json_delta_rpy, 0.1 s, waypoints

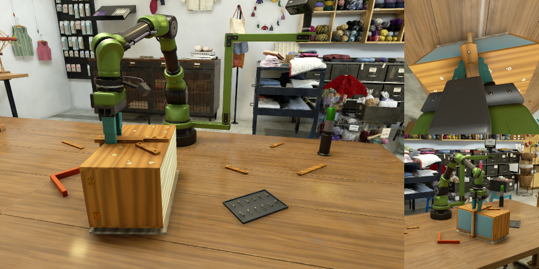R 474 -28 183, 1 -5 -100, -98 -20 0, 31. Camera 1021 324 400, -93 -19 -33, -21 98 1

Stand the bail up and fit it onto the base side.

{"arm": {"rotation": {"roll": 0.3, "pitch": -0.1, "yaw": -0.1}, "grip": 0.48}}
